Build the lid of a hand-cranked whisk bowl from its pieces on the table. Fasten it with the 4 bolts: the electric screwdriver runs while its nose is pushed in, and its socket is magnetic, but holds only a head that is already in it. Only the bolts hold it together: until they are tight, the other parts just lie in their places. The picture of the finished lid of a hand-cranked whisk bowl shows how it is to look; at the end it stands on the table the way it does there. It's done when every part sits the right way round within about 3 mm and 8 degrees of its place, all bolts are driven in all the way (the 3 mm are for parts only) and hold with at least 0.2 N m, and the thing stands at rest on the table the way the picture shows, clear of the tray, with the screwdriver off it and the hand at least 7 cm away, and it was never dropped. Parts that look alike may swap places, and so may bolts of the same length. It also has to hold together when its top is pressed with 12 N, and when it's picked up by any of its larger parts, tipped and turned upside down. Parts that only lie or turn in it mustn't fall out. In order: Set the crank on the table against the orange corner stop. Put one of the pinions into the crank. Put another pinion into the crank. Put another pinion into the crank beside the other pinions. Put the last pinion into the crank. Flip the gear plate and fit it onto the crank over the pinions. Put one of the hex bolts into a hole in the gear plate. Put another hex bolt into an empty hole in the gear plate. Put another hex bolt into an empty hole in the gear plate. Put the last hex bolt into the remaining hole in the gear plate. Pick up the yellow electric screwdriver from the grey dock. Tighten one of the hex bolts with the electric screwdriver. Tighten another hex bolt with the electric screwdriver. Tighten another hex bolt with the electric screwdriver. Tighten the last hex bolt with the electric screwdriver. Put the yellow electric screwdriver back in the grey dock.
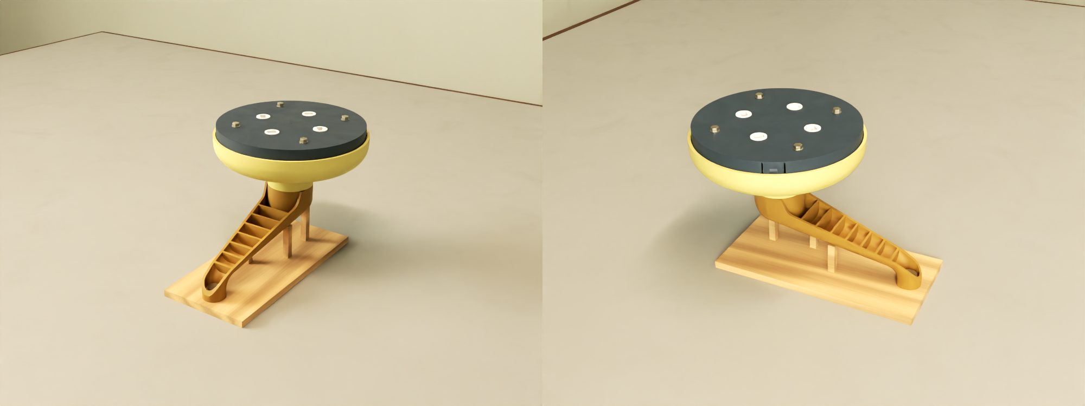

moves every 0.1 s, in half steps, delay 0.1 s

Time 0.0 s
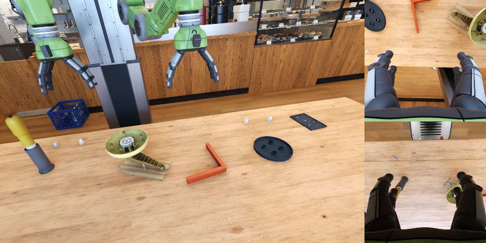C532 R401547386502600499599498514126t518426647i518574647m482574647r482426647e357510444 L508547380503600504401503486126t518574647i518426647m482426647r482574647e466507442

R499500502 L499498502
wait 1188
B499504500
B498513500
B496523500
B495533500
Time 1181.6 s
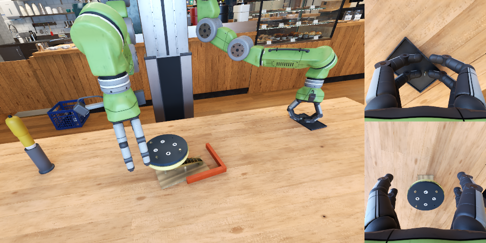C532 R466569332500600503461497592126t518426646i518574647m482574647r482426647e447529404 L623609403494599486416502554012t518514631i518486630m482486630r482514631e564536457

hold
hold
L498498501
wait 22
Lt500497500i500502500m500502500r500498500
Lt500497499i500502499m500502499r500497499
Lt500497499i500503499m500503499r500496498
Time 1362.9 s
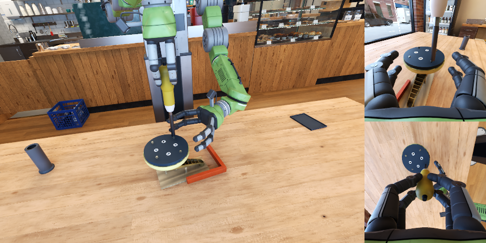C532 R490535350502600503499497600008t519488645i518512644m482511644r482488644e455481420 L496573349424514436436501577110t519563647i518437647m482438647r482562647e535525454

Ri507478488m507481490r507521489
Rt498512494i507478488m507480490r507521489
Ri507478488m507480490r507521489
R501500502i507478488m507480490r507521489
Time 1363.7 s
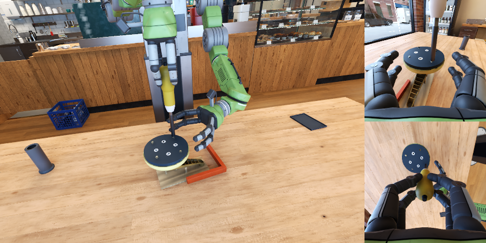C532 R490535350502600503499497600008t519488645i518512644m482511644r482488644e455481420 L496573349424514436436502577110t519563647i518437647m482438647r482562647e535525454

R499508502i507478488m507481490r507521489
Ri507478488m507481490r507521489
R497508503i507478488m507481490r507521489
R497508503i507478488m507481490r507521489
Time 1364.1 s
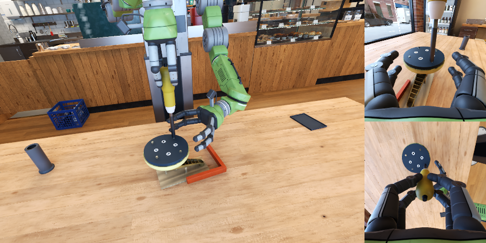C532 R490536350502600503499498600008t519488645i518512644m482511644r482488644e455482420 L496573349424514436436501577110t519563647i518437647m482438647r482562647e535525454

Ri507478488m507481490r507521489
R499508504i507478488m507481490r507521489
Ri507478488m507481490r507521489
R497508503i507478488m507481490r507521489
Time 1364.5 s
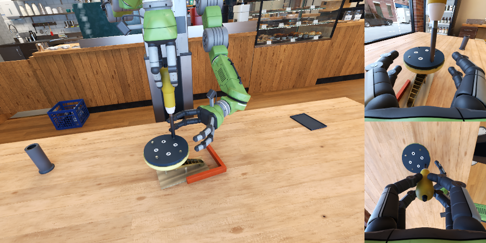C532 R490536350502600502499498600008t519488645i518512644m482511644r482488644e455482419 L496573349424514436436502577110t519563647i518437647m482438647r482562647e535525454

R497510503i507478488m507481490r507521489
Ri507478488m507481490r507521489
Ri507478488m507481490r507521489
Ri507478488m507481490r507521489
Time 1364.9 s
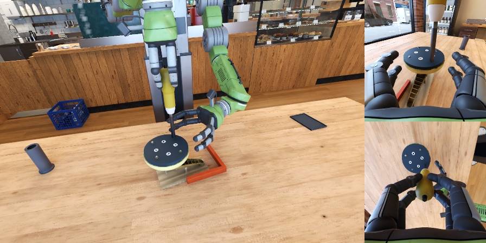C532 R490536350502600502499498600008t519488645i518512644m482511644r482488644e455482419 L496573349424514436436502577110t519563647i518437647m482438647r482562647e535525454

R499510502i507478488m507481490r507521489
Ri507478489m507481490r507521489
Ri507478489m507481490r507521489
R497508505i507478489m507481490r507521489
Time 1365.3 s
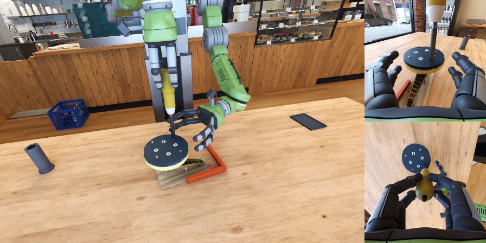C532 R490536350502600502499498600008t519488645i518512644m482511644r482488644e455482419 L496573349424514436436502577110t519563647i518437647m482438647r482562647e535525454

R497510505i507478489m507481490r507521489
Ri507478489m507481490r507521489
Ri507478489m507481490r507521489
Ri507478489m507481490r507521489
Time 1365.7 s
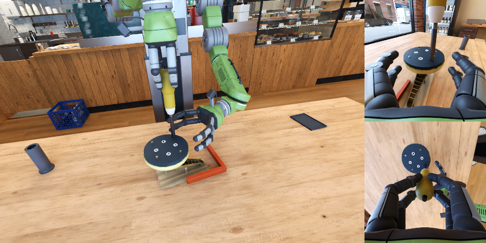C532 R490537350502600502499498600008t519488645i518512644m482511644r482488644e455482419 L496573349424514436436502577110t519563647i518437647m482438647r482562647e535525454

Ri507478489m507481490r507521489
Ri507478489m507481490r507521489
Ri507478489m507481490r507521489
Ri507478489m507481490r507521489
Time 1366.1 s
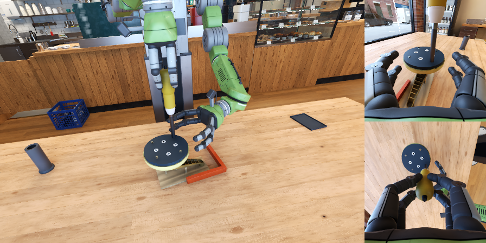C532 R490537350502600502499498600008t519488645i518512644m482511644r482488644e455482419 L496573349424514436436502577110t519563647i518437647m482438647r482562647e535525454

Ri507478489m507481490r507521489
Ri507478489m507481490r507521489
R499510502i507478489m507481490r507521489
Ri507478489m507481490r507521489
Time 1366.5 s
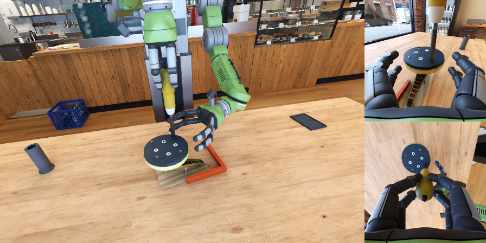C532 R490537350502600502499498600008t519488645i518512644m482511644r482488644e455482419 L496573349424514436436502577110t519563647i518437647m482438647r482562647e535525454

Ri507478489m507481490r507521489
Ri507478489m507481490r507521489
Ri507478489m507481490r507521489
Ri507478489m507481490r507521489
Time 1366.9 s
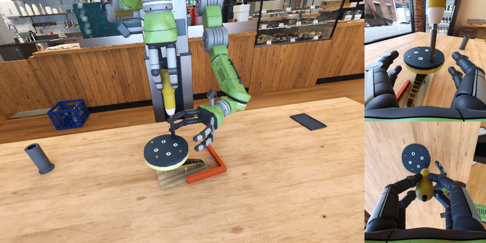C532 R490537350502600502499498600008t519488645i518512644m482511644r482488644e455482419 L496573349424514436436502577110t519563647i518437647m482438647r482562647e535525454

Ri507478489m507481490r507521489
Ri507478489m507481490r507521489
Ri507478489m507481490r507521489
Ri507478489m507481490r507521489
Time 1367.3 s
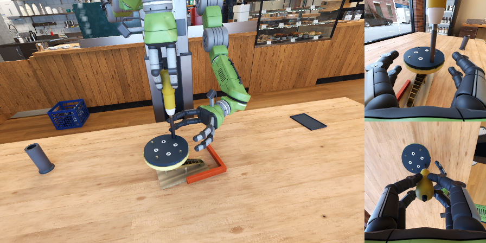C532 R490537350502600503499497600008t519488645i518512644m482511644r482488644e455482419 L496573349424514436436502577110t519563647i518437647m482438647r482562647e535525454

Ri507479489m507481490r507521489
R499510504i507478489m507481490r507522489
Ri507478489m507481490r507522489
Ri507478489m507481490r507522489
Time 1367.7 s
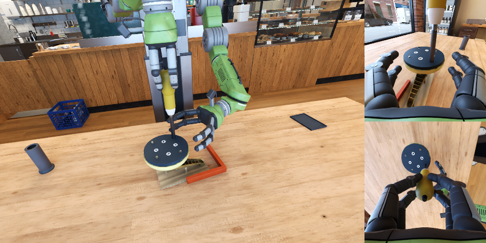C532 R490537350502600502499498600008t519488645i518512644m482511644r482488644e455483419 L496573349424514436436502577110t519563647i518437647m482438647r482562647e535525454

R497508503i507478489m507481490r507522489
Ri507478489m507481490r507522489
Ri507478489m507481490r507522489
Ri507478489m507481490r507522489
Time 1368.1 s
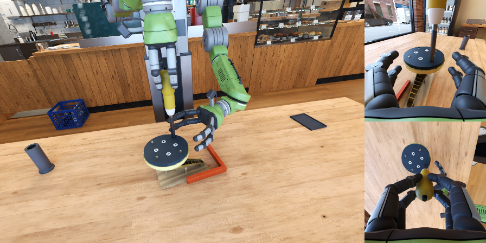C532 R490537350502600502499498600008t519488645i518512644m482511644r482488644e455483420 L496573349424514436436502577110t519563647i518437647m482438647r482562647e535525454

Ri507478489m507481490r507522489e498484501
Ri507478489m507481490r507522489 Le501494496
Ri507478489m507481490r507522489
Ri507478489m507481490r507522489
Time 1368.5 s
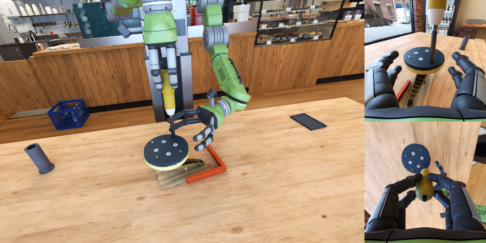C532 R490537350502600502499498600008t519488645i518512644m482511644r482488644e455481420 L496574349424514436436501577110t519563647i518437647m482438647r482562647e535525454

Ri507478489m507481490r507522489
Ri507478489m507481490r507522489
Ri507478489m507481490r507522489
Ri507478489m507481490r507522489
Ri507478489m507481490r507522489
Ri507478489m507481490r507522489
Ri507478489m507481490r507522489
Ri507478489m507481490r507522489
Ri507478489m507481490r507522489
Ri507478489m507481490r507522489
Ri507479489m507481490r507522489
Ri507479489m507481490r507522489
Ri507479489m507481490r507522489
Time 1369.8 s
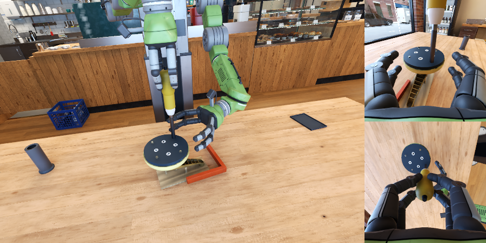C532 R490537350502600502499498600008t519488645i518512644m482511644r482488644e455481420 L496573349424514436436502577110t519563647i518437647m482438647r482562647e535525454

Ri507478489m507481490r507522489
Ri507478489m507481490r507522489
Ri507479489m507481490r507522489
Ri507479489m507481490r507522489
Ri507479489m507481490r507522489
Ri507479489m507481490r507522489
Ri507479489m507481490r507522489
Ri507479489m507481490r507522489
Ri507479489m507481490r507522489
Ri507479489m507481490r507522489
Ri507479489m507481490r507522489
Ri507479489m507481490r507522489
Ri507479489m507481490r507522489
Ri507479489m507481490r507522489
Ri507479489m507481490r507522489
Ri507479489m507481490r507522489
Ri507479489m507481490r507522489
Ri507479489m507481490r507522489
Ri507479489m507481490r507522489
Ri507479489m507481490r507522489
Ri507479489m507481490r507522489
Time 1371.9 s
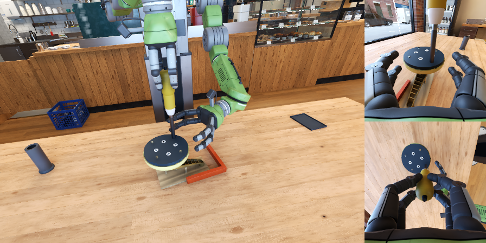C532 R490537350502600502499498600008t519488645i518512644m482511644r482488644e455481420 L496573349424514436436502577110t519563647i518437647m482438647r482562647e535525454

Ri507479489m507481490r507522489
Ri507479489m507481490r507522489
Ri507479489m507481490r507522489
Ri507479489m507481490r507522488
Ri507479489m507481490r507522488
Ri507479489m507481490r507522488
Ri507479489m507481490r507522488
Ri507479489m507481490r507522488
Ri507479489m507481490r507522488
Ri507479489m507481490r507522488
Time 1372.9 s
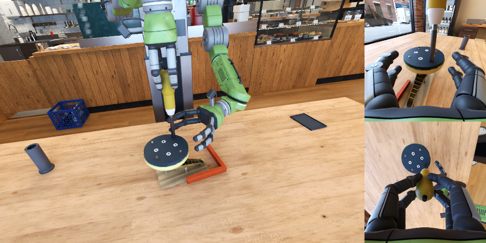C532 R490537350502600502499498600008t519488645i518512644m482511644r482488644e455481420 L496573349424514436436502577110t519563647i518437647m482438647r482562647e535525454

Ri507479489m507481490r507522488
Ri507479489m507481490r507522488
Ri507479489m507481490r507522488
Ri507479489m507481490r507522488
Ri507479489m507481490r507522488
Ri507479489m507481490r507522488
Ri507479489m507481490r507522488
Ri507479489m507481490r507522488
Ri507479489m507481490r507522488
Ri507479489m507481490r507522488
Ri507479489m507481490r507522488
Ri507479489m507481490r507522488
Ri507479489m507481490r507522488
Ri507479489m507481490r507522488
Ri507479489m507481490r507522488
Ri507479489m507481490r507522488
Ri507479489m507481490r507522488
Ri507479489m507481490r507522488
Ri507479489m507481490r507522488
Ri507479489m507481490r507522488
Ri507479489m507481490r507522488
R497506503i507479489m507481490r507522488
R494504502501500498500i507479489m507481490r507522488
R487502499502500493500i507479489m507481490r507522488
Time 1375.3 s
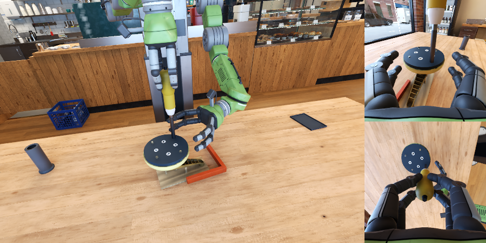C532 R490537350502600502499498600008t519488645i518512644m482511644r482488644e454480420 L496573349424514436436502577110t519563647i518437647m482438647r482562647e535525454

R483498498504500491500i507479489m507481490r507522488e484512496
R474498495506500484500i507479489m507481490r507522488
R460502490508500477500i507479489m507481490r507522488
R451504488509500473500i507479489m507481490r507522488
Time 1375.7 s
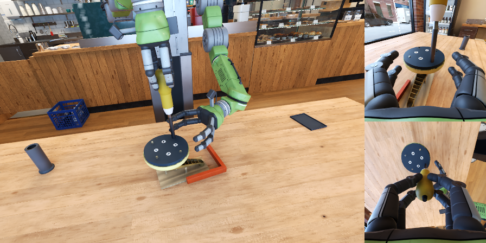C532 R486536349512599506499494600008t519488645i518512644m482511644r482488644e449482419 L496573349424514436436501577110t519563647i518437647m482438647r482562647e535526454

R451508486511500470500i507479489m507481490r507522488
R451510486511500470500i507479489m507481490r507522488
R453512488509500471500i507479489m507481490r507522488
R462506490506500476500i507479489m507481490r507522488e468512482
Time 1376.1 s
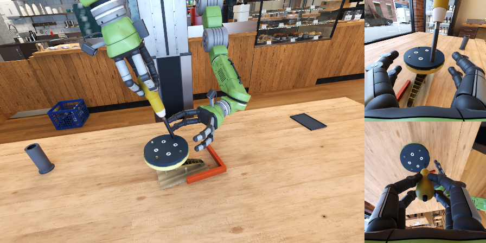C532 R477538346533593514496487599008t519488645i518512644m482511644r482488644e441483415 L496573349424514436436502577110t519563647i518437647m482438647r482562647e535526454

R474494495505500486500i507479489m507481490r507522488 Le502494493
R487482497501500498500i507479489m507481490r507522488e495500489
R498476501496500509500i507479489m507481490r507522488 Le502494491
R509474502493500521500i507479489m507481490r507522488
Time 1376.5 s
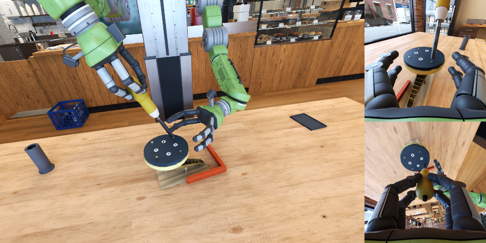C532 R472537344541590516495485599008t519488645i518512644m482511644r482488644e438483414 L496573349424514436436502577110t519563647i518437647m482438647r482562647e535525454

R521466502490500532500i507479489m507481490r507522488
R526476503488500539500i507479489m507481490r507522488
R523486500486500539500i507479489m507481490r507522488
R514496498488500532500i507479489m507481490r507522488
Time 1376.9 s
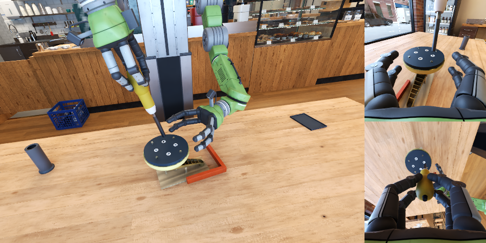C532 R475532344517598508498492600008t519488645i518512644m482511644r482488644e446481415 L496573349424514436436502577110t519563647i518437647m482438647r482562647e535525454

R508502500492500523500i507479489m507481490r507522488
R502502501495500514500i507479489m507481490r507522488
R501498502497500505500i507479489m507481490r507522488
R499496502i507479489m507481490r507522488
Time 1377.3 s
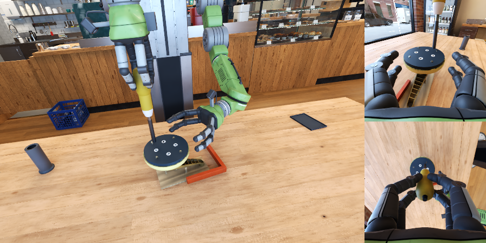C532 R476533343502600503499497600008t519488645i518512644m482511644r482488644e450482416 L496574349424514436436501577110t519563647i518437647m482438647r482562647e535525454

Ri507479489m507481490r507522488
R499498502i507479489m507481490r507522488
Ri507479489m507481490r507522488
Ri507479489m507481490r507522488
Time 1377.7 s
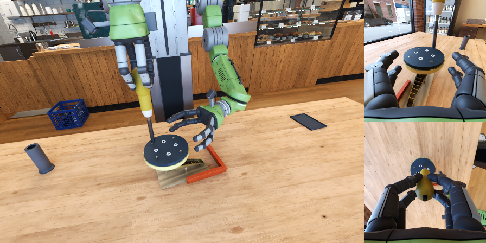C532 R476533342502600503499497600008t519488645i518512644m482511644r482488644e450482416 L496574349424514436436501577110t519563647i518437647m482438647r482562647e535525454

Ri507479489m507481490r507522488
Ri507479489m507481490r507522488
Ri507479489m507481490r507522488
Ri507479489m507481490r507522488
Ri507479489m507481490r507522488
Ri507479489m507481490r507522488
Ri507479489m507481490r507522488
Ri507479489m507481490r507522488
Ri507479489m507481490r507522488
Ri507479489m507481490r507522488
Ri507479489m507481490r507522488
Ri507479489m507481490r507522488
Ri507479489m507481490r507522488
Ri507479489m507481490r507522488
Ri507479489m507481490r507522488
Ri507479489m507481490r507522488
Ri507479489m507481490r507522488
Ri507479489m507481490r507522488
Ri507479489m507481490r507522488
Ri507479489m507481490r507522488
Ri507479489m507481490r507522488
Ri507479489m507481490r507522488
Ri507479489m507481490r507522488
Ri507479489m507481490r507522488
Ri507479489m507481490r507522488
Ri507479489m507481490r507522488
Rt498512495i507479489m507481490r507522488
Ri507479489m507481490r507522488
Ri507479489m507481490r507522488
Ri507479489m507481490r507522488
Ri507479489m507481490r507522488
Ri507479489m507481490r507522488
Ri507479489m507481490r507522488
Ri507479489m507481490r507522488
Ri507479489m507481490r507522488
Ri507479489m507481490r507522488
Ri507479489m507481490r507522488
Ri507479489m507481490r507522488
Ri507479489m507481490r507522488
Ri507479489m507481490r507522488
Ri507479489m507481490r507522488
Ri507479489m507481490r507522488
Ri507479489m507481490r507522488
Ri507479489m507481490r507522488
Ri507479489m507481490r507522488
Ri507479489m507481490r507522488
Ri507479489m507481490r507522488
Ri507479489m507481490r507522488
Ri507479489m507481490r507522488
Ri507479489m507481490r507522488
Ri507479489m507481490r507522488
Ri507479489m507481490r507522488
Ri507479489m507481490r507522488
Ri507479489m507481490r507522488
Ri507479489m507481490r507522488
Ri507479489m507481490r507522488
Ri507479489m507481490r507522488
Ri507479489m507481490r507522488
Ri507479489m507481490r507522488
Ri507479489m507481490r507522488
Ri507479489m507481490r507522488
Ri507479489m507481490r507522488
Ri507479489m507481490r507522488
Ri507479489m507481490r507522488
Ri507479489m507481490r507522488
Ri507479489m507481490r507522488
Ri507479489m507481490r507522488
Ri507479489m507481490r507522488
R495498505i507479489m507481490r507522488
R492498510i507479489m507481490r507522488
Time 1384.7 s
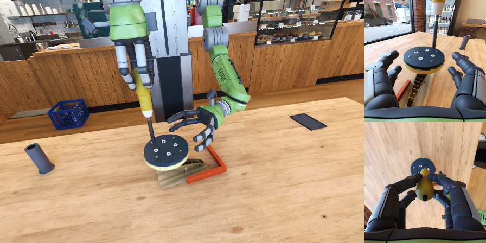C532 R476533343502600503499497600008t519488645i518512644m482511644r482488644e450482416 L496574349424514436436501577110t519563647i518437647m482438647r482562647e535525454

R489500513499500498500i507479489m507481490r507522488
R489500511i507479489m507481490r507522488
R494502508i507479489m507481490r507522488
R497502505502500499500i507479489m507481490r507522488
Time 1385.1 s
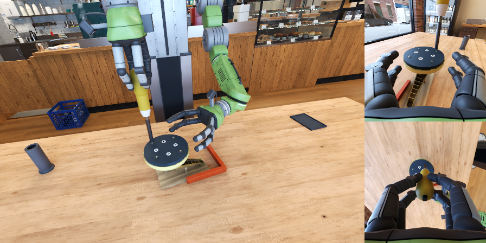C532 R474534344503600502499498600008t519488645i518512644m482511644r482488644e448483418 L496573349424514436436502577110t519563647i518437647m482438647r482562647e535525454

Ri507479489m507481490r507522488
Ri507479489m507481490r507522488
Ri507479489m507481490r507522488
Ri507479489m507481490r507522488
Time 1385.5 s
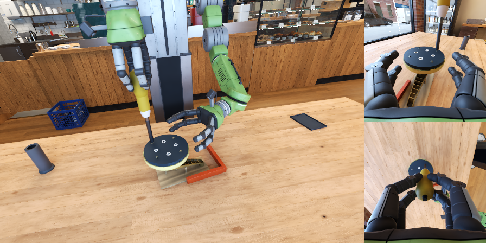C532 R474534345503600503499497600008t519488645i518512644m482511644r482488644e448483418 L496574349424514436436501577110t519563647i518437647m482438647r482562647e535525454

Ri507479489m507481490r507522488
Ri507479489m507481490r507522488
Ri507479490m507481490r507522488
Ri507479490m507481490r507522488
Ri507479489m507481490r507522488
Ri507479489m507481490r507522488
Ri507479489m507481490r507522488
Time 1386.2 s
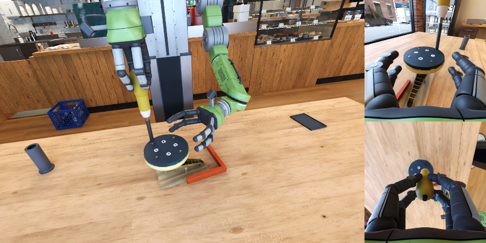C532 R474534345503600503499497600008t519488645i518512644m482511644r482488644e448483418 L496574349424514436436501577110t519563647i518437647m482438647r482562647e535525454

Ri507479489m507481490r507522488
Ri507479489m507481490r507522488
Ri507479489m507481490r507522488
Ri507479489m507481490r507522488
Ri507479489m507481490r507522488
Ri507479489m507481490r507522488
Rt498513494i507479489m507481490r507522488
R501500502i507479489m507481490r507522488
R501506502i507479489m507481490r507522488
R501510502i507479489m507481490r507522488
R499510502i507479489m507481490r507522488
Ri507479489m507481490r507522488
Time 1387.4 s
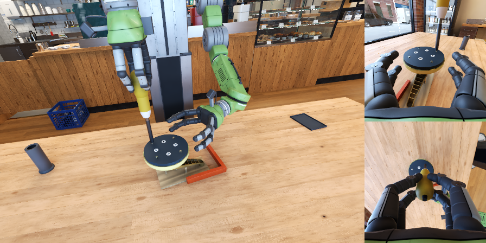C532 R474535344503600503499497600008t519488645i518512644m482511644r482488644e448483417 L496573349424514436436502577110t519563647i518437647m482438647r482562647e535525454

R499508502i507479489m507481490r507522488
R499510504i507479489m507481490r507522488
Ri507479490m507481491r507522488
R499508504i507479490m507481491r507522488
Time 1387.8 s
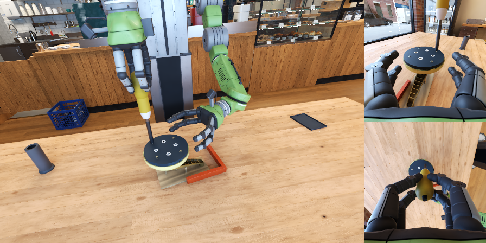C532 R474536344503600503499497600008t519488645i518512644m482511644r482488644e448484417 L496574349424514436436502577110t519563647i518437647m482438647r482562647e535525454

Ri507479490m507481491r507522488
Ri507479489m507481490r507522488
R499508502i507479489m507481490r507522488
R499510502i507479489m507481490r507522488
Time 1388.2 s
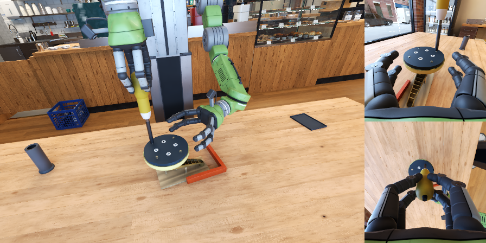C532 R474536344503600503499497600008t519488645i518512644m482511644r482488644e448484417 L496573349424514436436502577110t519563647i518437647m482438647r482562647e535525454

Ri507479490m507481491r507522488
R499510504i507479490m507481491r507522488
Ri507479490m507481491r507522488
R499510504i507479490m507481491r507522488
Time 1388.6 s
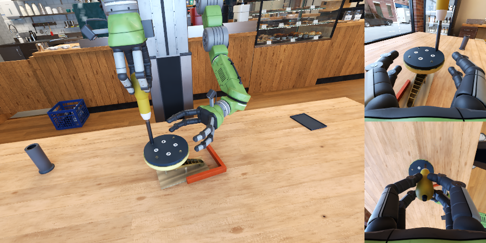C532 R474536344503600503499497600008t519488645i518512644m482511644r482488644e448484417 L496573349424514436436502577110t519563647i518437647m482438647r482562647e535525454

R499510502500500500500i507479490m507481491r507522488
Ri507479490m507481491r507522488
Ri507479490m507481491r507522488
Ri507480490m507481491r507522488
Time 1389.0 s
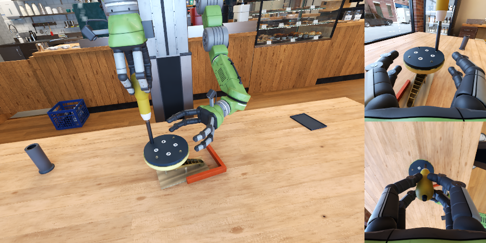C532 R474536344503600503499497600008t519488645i518512644m482511644r482488644e448484417 L496573349424514436436502577110t519563647i518437647m482438647r482562647e535525454

R499510504i507480490m507481491r507522488
Ri507480490m507481491r507522488
Ri507480490m507481491r507522488
Ri507479490m507481491r507522488
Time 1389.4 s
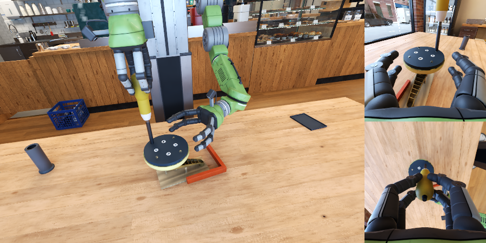C532 R474537344503600503499497600008t519488645i518512644m482511644r482488644e448484417 L496573349424514436436502577110t519563647i518437647m482438647r482562647e535525454

Ri507479490m507481491r507522488
Ri507480490m507481491r507522488
Ri507480490m507481491r507522488
Ri507480490m507481491r507522488
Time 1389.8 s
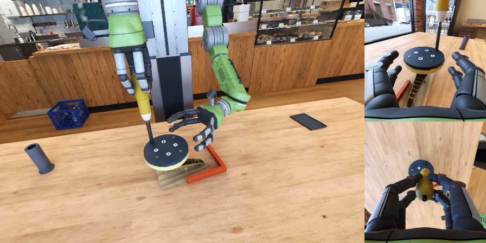C532 R474537344503600503499497600008t519488645i518512644m482511644r482488644e448484417 L496573349424514436436502577110t519563647i518437647m482438647r482562647e535525454

Ri507480490m507481491r507522488
Ri507480490m507481491r507522488
Ri507480490m507481491r507522488
Ri507480490m507481491r507522488
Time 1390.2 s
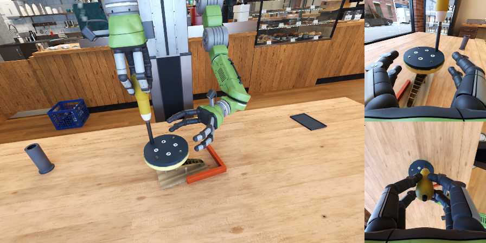C532 R474537344503600503499497600008t519488645i518512644m482511644r482488644e448484417 L496573349424514436436502577110t519563647i518437647m482438647r482562647e535525454

Ri507480490m507481491r507522488
Ri507480490m507481491r507522488
Ri507480490m508481491r507522488
R499510504i507480490m508481491r507522488
